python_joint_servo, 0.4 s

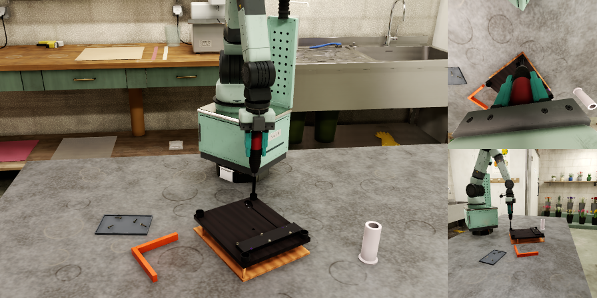R joints -39 18 10 140 -11 21 14, 208 199 207, 2 0 -100, -70 72 -1, 34. Camera 1141 840 712, -71 -58 -40, -63 78 0
arm.servo_j([-0.686, 0.318, 0.175, 2.443, -0.184, 0.367, 0.252])
arm.gripper.move(0.034)

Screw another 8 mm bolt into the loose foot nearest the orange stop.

arm.servo_j([-0.686, 0.318, 0.174, 2.443, -0.184, 0.366, 0.252])
arm.gripper.move(0.000)
